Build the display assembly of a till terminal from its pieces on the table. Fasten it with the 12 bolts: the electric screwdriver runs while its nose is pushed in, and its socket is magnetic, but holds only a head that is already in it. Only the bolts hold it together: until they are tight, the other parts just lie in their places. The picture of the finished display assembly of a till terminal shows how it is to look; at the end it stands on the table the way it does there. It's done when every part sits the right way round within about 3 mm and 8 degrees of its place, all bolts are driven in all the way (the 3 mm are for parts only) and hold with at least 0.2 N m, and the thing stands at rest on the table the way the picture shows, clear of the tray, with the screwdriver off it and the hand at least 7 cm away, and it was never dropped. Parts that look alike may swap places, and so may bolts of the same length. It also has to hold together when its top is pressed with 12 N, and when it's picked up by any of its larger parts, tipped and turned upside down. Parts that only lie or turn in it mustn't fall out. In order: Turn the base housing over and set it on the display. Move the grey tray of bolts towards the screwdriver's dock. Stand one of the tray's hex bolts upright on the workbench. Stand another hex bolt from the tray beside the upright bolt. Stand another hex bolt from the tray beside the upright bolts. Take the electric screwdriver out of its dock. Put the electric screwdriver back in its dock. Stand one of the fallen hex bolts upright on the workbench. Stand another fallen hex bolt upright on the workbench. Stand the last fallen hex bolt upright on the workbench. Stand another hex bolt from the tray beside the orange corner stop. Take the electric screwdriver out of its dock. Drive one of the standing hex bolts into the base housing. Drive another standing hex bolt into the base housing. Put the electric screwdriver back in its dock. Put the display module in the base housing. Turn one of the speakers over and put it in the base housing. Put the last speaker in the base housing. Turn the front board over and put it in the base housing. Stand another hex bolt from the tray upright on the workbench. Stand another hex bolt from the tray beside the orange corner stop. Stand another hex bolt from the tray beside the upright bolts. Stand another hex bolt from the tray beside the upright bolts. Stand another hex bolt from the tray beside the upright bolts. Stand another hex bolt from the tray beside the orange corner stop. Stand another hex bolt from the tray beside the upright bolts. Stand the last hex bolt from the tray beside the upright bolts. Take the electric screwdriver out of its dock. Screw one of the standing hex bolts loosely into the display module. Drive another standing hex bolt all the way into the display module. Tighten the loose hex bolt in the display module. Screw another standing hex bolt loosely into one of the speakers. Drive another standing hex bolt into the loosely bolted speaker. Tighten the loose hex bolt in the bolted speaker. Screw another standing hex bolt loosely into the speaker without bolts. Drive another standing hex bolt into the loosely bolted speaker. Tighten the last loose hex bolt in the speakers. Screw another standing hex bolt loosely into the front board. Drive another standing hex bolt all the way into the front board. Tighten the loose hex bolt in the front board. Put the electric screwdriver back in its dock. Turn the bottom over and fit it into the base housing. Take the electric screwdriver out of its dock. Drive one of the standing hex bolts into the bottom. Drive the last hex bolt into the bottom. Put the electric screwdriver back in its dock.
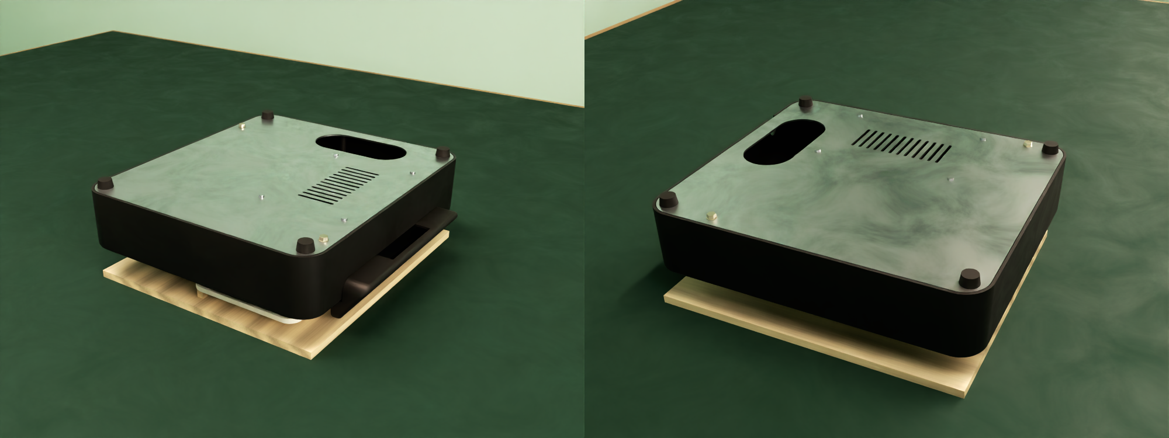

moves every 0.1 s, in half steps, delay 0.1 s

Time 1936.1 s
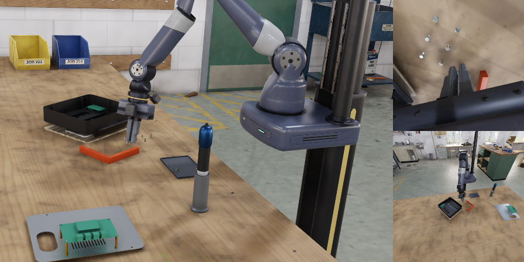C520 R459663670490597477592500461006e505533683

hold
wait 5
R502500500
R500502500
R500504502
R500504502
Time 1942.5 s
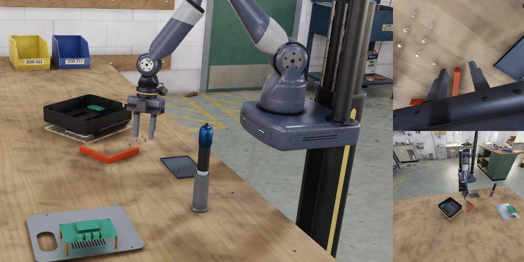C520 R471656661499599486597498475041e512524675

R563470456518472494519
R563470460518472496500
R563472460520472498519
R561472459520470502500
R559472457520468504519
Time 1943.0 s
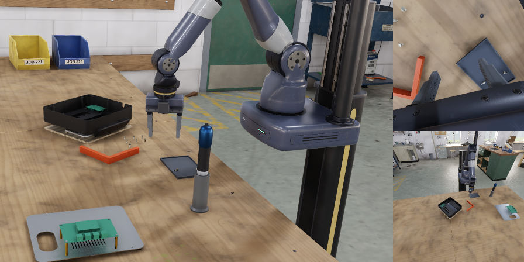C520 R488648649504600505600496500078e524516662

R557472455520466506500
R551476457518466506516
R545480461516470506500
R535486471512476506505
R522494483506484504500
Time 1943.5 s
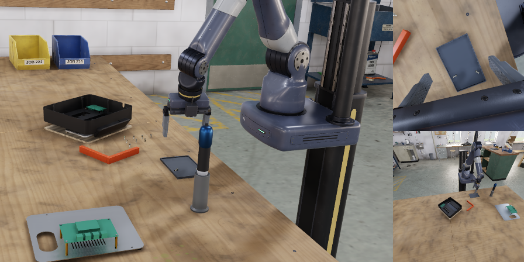C520 R502642637494597523595499531107e538511650

R512498494502492502500
R504500498
R502500500500500500500
hold
hold
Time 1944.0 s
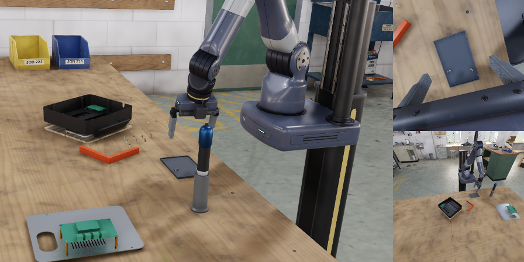C520 R506641634489596525593500538110e542511648

hold
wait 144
B500499500
B500492500
B500480500
R498498506 B500466500
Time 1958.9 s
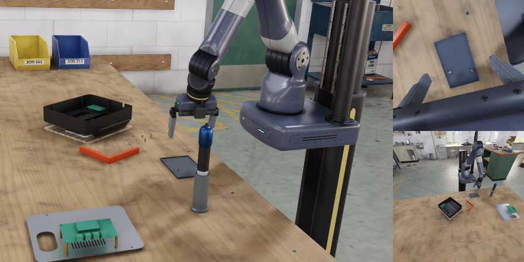C520 R505641636489596525593500538110e541511649

B500455500
B499446500
B499441500
B500441500
B500446500
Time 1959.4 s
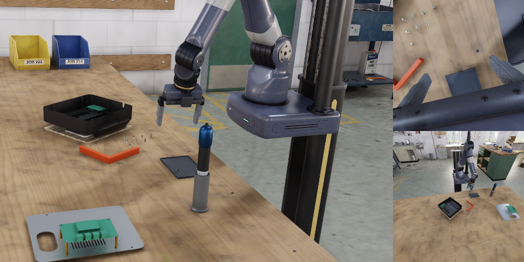C520 R494641662490596525593500538110e531510673

B500453500
B500464500
B500477500
B500490500
hold
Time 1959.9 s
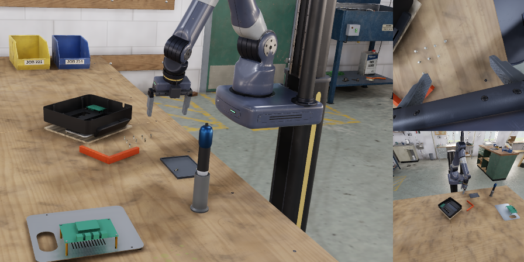C520 R485641681490596525593500538110e522510694

hold
hold
hold
hold
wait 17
R500498498502494502500
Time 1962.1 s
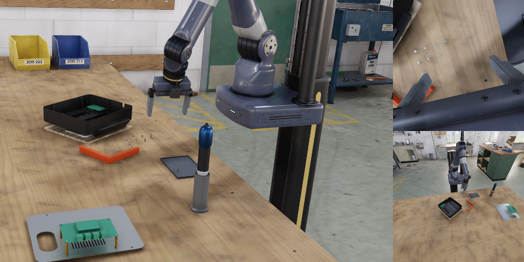C520 R486641680490596525593500538110e522510694

R502498494506488504493
R502500486514478508500
R503502476520466512492
R505504468522456517500
R505506464524450521500
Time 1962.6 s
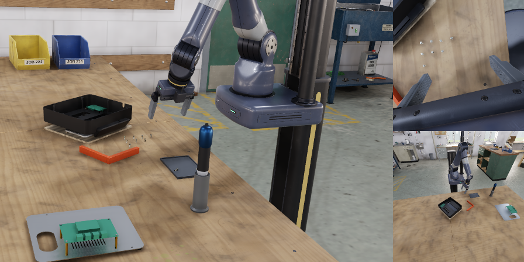C520 R486641676476592533582501557108e524512689

R507508460523448523492
R509510456521450523500
R509508454521448525492
R505506452519446526500
R507508450513446524492
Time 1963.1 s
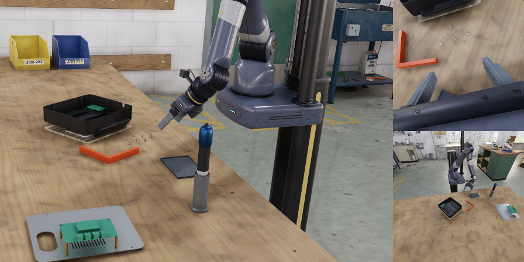C520 R488643664441575531545499589087e533519673

R509510446511446524500
R511508442509446522492
R511506438507444522500
R512510434502442520492
R516514428498442518500
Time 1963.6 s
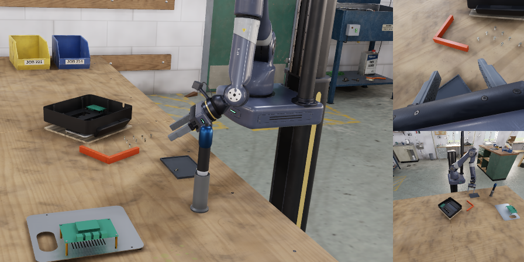C520 R491646647418557499495494600067e541528661

R520516428494444512492
R524518431490444508500
R517522440488454506492
R511524454490468502500
R505520474494482500493
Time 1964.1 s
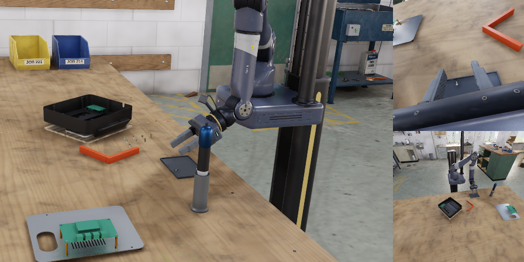C520 R496651630422548460453498588048e541538654

R502514490496492500500
R500506498498496500500
hold
hold
hold
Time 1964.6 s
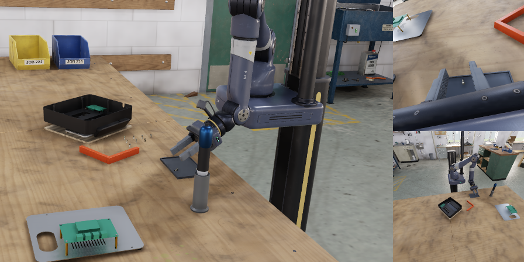C520 R496654626427547451445500583041e538542652

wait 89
R502500502500500500492
R502506502
R502514502500500500492
R502524500
R504528500500500500492
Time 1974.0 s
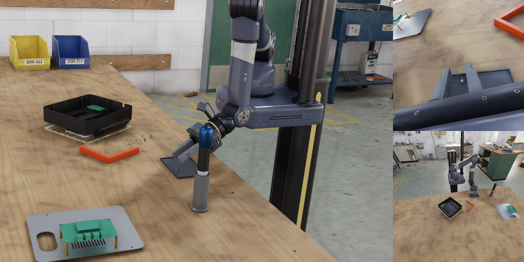C520 R497657626427547451445500583027e538544651

R502526500
R502518502500500500493
R500510502
hold
hold
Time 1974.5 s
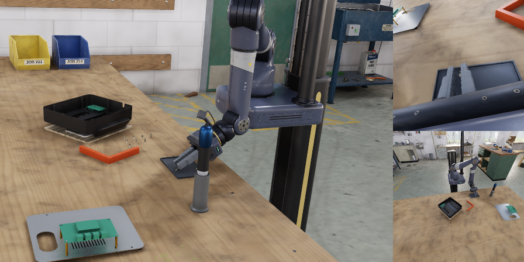C520 R497662626427547451445500583012e538550648

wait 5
R502502502
R502506504
R500506502
R500506500
R500504502
